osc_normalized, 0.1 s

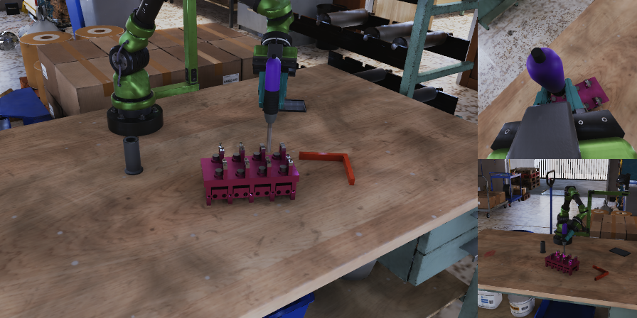R 532 114 247, 55 -46 -69, -64 -77 0, 31. Camera 1270 -463 631, -72 49 -49, 55 84 2

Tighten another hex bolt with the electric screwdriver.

[0.019, -0.008, -0.002, 0.000, 0.000, 0.000, 1.00]
